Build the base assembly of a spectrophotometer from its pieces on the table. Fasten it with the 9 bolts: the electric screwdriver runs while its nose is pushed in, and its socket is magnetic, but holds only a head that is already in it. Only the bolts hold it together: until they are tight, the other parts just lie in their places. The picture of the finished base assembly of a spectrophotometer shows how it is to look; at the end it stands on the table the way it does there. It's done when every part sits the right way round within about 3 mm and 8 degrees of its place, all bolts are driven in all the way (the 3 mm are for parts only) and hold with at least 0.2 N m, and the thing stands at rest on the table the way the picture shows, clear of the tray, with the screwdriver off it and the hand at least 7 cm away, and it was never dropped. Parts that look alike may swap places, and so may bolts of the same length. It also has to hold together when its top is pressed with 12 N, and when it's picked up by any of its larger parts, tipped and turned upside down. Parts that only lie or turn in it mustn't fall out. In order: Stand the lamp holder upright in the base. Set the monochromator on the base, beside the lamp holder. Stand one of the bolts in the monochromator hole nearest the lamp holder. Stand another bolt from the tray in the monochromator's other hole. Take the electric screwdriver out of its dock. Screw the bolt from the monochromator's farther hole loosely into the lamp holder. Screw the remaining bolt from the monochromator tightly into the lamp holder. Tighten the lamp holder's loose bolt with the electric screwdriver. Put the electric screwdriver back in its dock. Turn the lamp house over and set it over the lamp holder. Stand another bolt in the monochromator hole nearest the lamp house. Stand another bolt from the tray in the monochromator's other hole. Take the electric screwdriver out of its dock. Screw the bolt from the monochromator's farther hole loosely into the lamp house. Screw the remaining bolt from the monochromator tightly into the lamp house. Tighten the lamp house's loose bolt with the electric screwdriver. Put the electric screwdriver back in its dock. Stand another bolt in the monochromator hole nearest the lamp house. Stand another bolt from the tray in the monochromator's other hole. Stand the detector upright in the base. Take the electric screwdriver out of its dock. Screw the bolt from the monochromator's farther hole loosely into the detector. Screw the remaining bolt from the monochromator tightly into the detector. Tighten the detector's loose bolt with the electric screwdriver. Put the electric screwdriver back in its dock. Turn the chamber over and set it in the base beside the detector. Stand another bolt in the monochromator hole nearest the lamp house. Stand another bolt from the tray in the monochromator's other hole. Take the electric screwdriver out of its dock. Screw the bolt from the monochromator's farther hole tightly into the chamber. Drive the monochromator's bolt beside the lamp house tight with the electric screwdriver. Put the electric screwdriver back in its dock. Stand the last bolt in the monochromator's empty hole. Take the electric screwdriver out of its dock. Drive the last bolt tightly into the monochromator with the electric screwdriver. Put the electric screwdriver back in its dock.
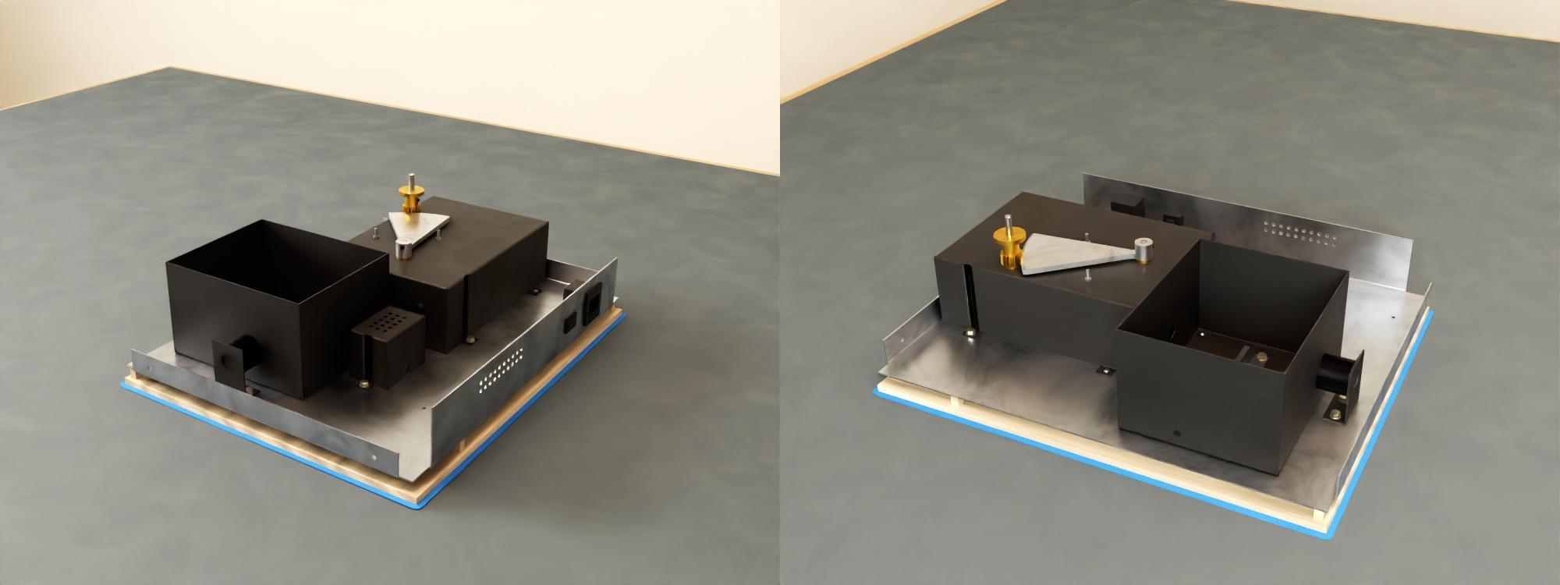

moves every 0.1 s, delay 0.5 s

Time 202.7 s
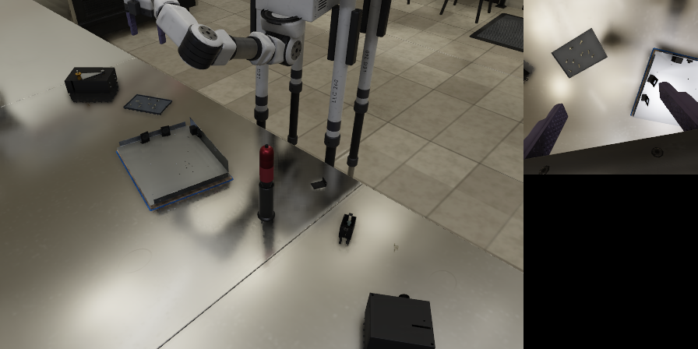C540 R412647585500600500584500445110e462624518

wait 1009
R500501500
hold
Re500495497
hold
Re500492496
Re500492496
Re500490495
Re500491495
Re501491496
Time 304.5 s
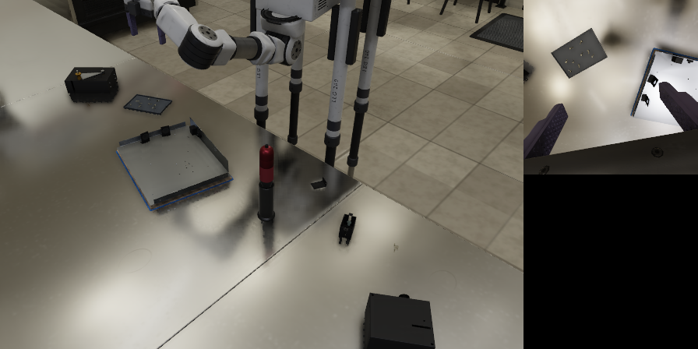C540 R412647585500600500584500445110e462623518

Re501491496
Re500490496
Re500489496
Re500490497
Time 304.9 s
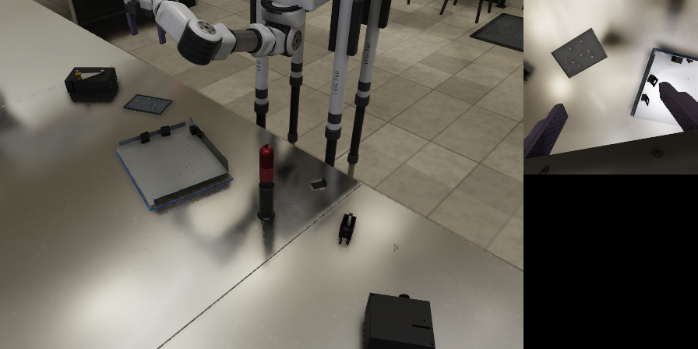C540 R412647585500600500584500445110e462620516

hold
Re501492498
hold
R500498500e500492498
